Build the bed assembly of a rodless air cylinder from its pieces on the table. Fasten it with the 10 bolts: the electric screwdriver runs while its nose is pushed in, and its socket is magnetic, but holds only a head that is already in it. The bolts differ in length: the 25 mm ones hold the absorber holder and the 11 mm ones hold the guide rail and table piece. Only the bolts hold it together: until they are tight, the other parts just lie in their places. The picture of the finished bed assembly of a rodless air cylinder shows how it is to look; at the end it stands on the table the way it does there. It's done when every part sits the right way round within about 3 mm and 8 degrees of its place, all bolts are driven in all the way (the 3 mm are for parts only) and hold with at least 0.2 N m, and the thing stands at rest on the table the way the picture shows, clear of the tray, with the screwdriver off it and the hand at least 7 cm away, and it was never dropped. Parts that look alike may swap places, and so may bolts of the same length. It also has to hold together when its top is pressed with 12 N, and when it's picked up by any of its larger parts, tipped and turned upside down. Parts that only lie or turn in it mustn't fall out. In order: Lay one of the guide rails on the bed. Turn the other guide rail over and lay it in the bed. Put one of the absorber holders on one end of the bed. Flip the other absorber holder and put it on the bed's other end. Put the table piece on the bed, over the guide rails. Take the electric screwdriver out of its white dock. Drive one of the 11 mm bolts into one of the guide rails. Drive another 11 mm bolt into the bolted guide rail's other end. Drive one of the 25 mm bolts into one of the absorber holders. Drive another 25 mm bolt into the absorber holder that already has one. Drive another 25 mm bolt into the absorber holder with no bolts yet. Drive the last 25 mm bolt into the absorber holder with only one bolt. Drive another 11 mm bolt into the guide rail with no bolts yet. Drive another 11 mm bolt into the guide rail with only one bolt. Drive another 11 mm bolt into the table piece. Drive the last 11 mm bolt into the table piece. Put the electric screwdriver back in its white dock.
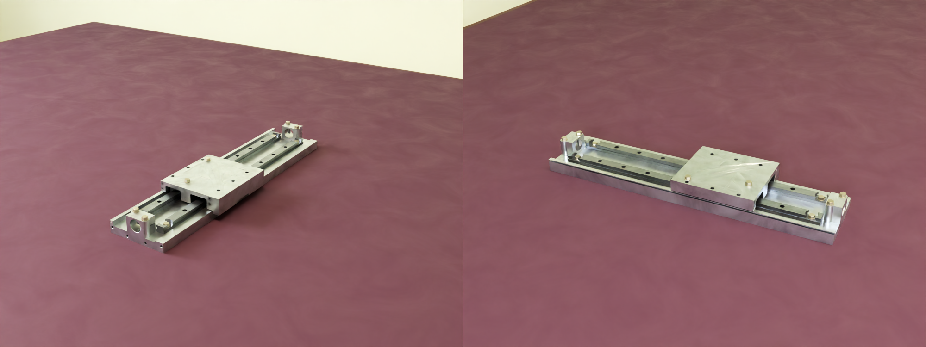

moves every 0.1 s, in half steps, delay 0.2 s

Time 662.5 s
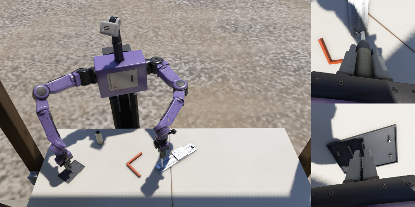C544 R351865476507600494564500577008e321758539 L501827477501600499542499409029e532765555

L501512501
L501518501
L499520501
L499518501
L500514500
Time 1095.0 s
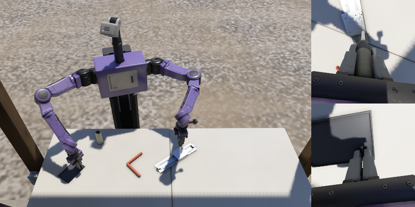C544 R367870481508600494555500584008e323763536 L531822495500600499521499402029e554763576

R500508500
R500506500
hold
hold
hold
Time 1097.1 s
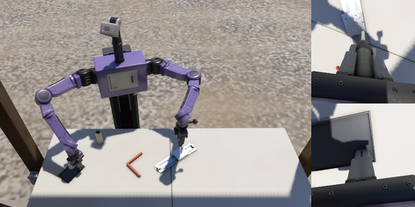C544 R366872481508600494556500583002e323764536 L531822495500600499521499402029e554763576

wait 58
R499496501 L497492500
R501480501 L494476503
R510460507504504499500 L483458509
R533442521514512497500 L459446521500498500500
R558440541530524496500 L434444535
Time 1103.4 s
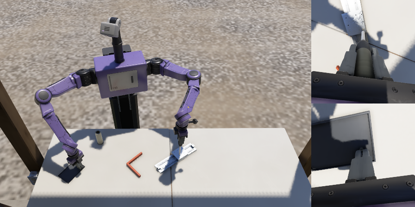C544 R367869481508600494556500583002e323763536 L530819495500600499521499402029e554761576

R586452561541534496500e534480469 L412448548
R605464571551542497500 L398456554501498501500e501474507
R616474579557544500500 L391462558501498501500
R620476580559546500500 L387466560501496501500
R622476582561544504500 L384466560
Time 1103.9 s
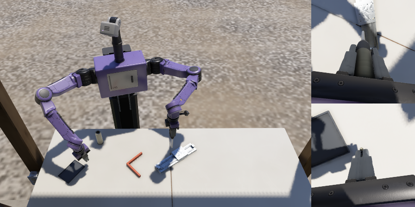C544 R383860492511598518573479565002e329758531 L514810504501600499523499403029e554755578

R619474582561544507500e581506450 L384466560e482468484
R619472582562542511500 L383466561500498500500
R619472582562542514500 L386466561
R620470580562540517500 L386466561500498500500
R620470578562538520500e590528466 L386468561501496501500e460462472
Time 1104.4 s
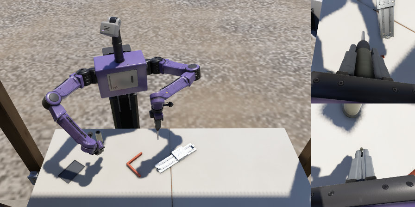C544 R406855509517583552589464528002e345759521 L491803516501600498524498403029e551748575

R620468578562534523500 L386470561
R619470576562532525500 L387472560
R618468578562528528500 L390476557
R615468575562526528500e590550489 L395484554e443466463
R612468572561522530500 L403496550500498500500
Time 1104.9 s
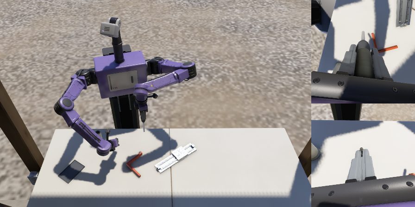C544 R433848526521555581597478489002e364764515 L466797529501600499526499404029e541740569

R601470563555518527500 L414504544
R581478552542512523500 L431508535
R557484537530508516500 L449508526
R533490521517504508500 L470504516
hold
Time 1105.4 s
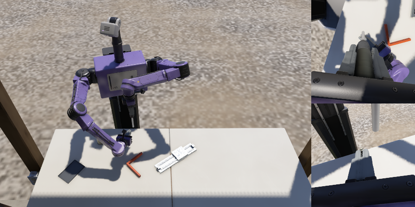C544 R449843536523531592597499477002e379773515 L452798536501600499527499404029e531735563

hold
R500500500
hold
hold
hold
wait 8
